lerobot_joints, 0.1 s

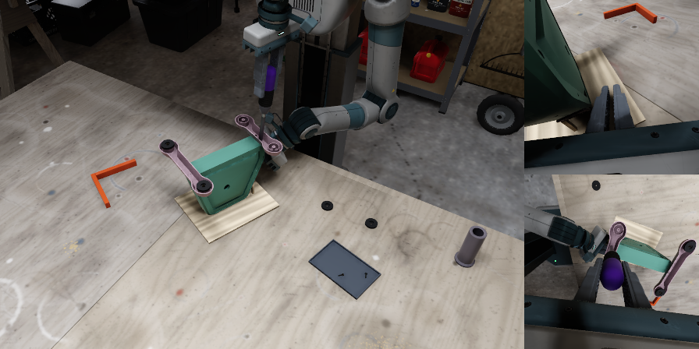R joints 99 -3 -85 98 -80 98 -156, 460 126 343, 2 -9 -100, 98 -21 4, 33. L joints -12 6 -18 123 -157 58 -24, 486 27 22, 63 -54 -56, -66 -75 -1, 8. Torso joints 752. Base. Camera 1257 616 976, -61 -38 -70, -53 85 0
{"right_j1.pos": 99.3, "right_j2.pos": -2.7, "right_j3.pos": -85.2, "right_j4.pos": 98.0, "right_j5.pos": -80.0, "right_j6.pos": 98.1, "right_j7.pos": -156.4, "right_grip.pos": 25, "left_j1.pos": -11.7, "left_j2.pos": 5.9, "left_j3.pos": -17.7, "left_j4.pos": 122.9, "left_j5.pos": -157.1, "left_j6.pos": 57.9, "left_j7.pos": -24.3, "left_grip.pos": 6, "t1.pos": 751.7, "forward.pos": 0.0, "left.pos": 0.0, "turn_left.pos": 0.0}

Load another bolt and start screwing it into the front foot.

{"right_j1.pos": 99.7, "right_j2.pos": -2.9, "right_j3.pos": -85.3, "right_j4.pos": 98.7, "right_j5.pos": -81.0, "right_j6.pos": 97.8, "right_j7.pos": -155.8, "right_grip.pos": 1, "left_j1.pos": -11.2, "left_j2.pos": 5.5, "left_j3.pos": -17.9, "left_j4.pos": 120.8, "left_j5.pos": -158.5, "left_j6.pos": 60.0, "left_j7.pos": -24.0, "left_grip.pos": 7, "t1.pos": 750.0, "forward.pos": 0.0, "left.pos": 0.0, "turn_left.pos": 0.0}
